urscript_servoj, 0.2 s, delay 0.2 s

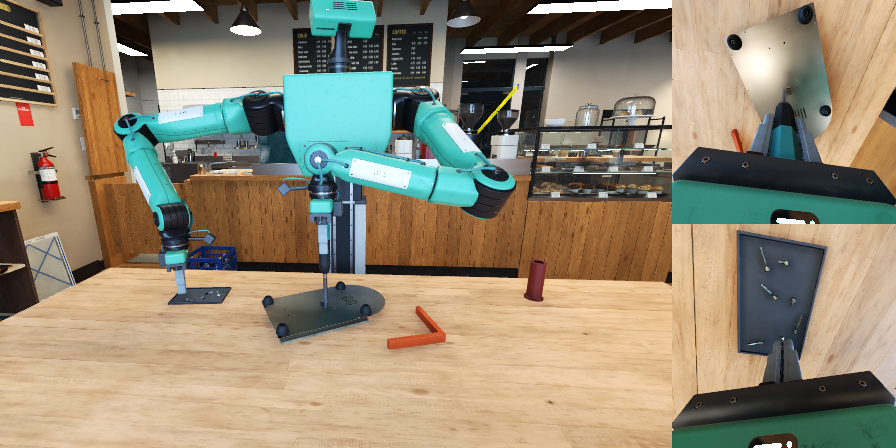R joints 50 80 -97 118 -123 55 114, 345 -431 35, 0 0 -100, 90 43 0, 2. L joints 58 17 -79 116 62 -103 3, 406 -14 188, 0 1 -100, -100 -1 0, 28. Torso joints 727. Base. Camera 1146 82 431, -97 -9 -24, -9 100 -1
servoj([0.8750, 1.3981, -1.6880, 2.0614, -2.1384, 0.9541, 1.9895]) # right
rq_move(251) # right
servoj([1.0119, 0.2996, -1.3834, 2.0200, 1.0867, -1.8023, 0.0525]) # left
rq_move(191) # left
set_torso([0.727])
set_base([0.000, 0.000, 0.0000])

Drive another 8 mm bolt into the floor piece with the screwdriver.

servoj([0.9373, 1.2645, -1.6363, 2.0517, -1.9824, 1.0347, 2.0034]) # right
rq_move(255) # right
servoj([1.1542, 0.3344, -1.4405, 2.0657, 1.1964, -1.7274, 0.0796]) # left
rq_move(255) # left
set_base([0.000, 0.000, -0.0003])
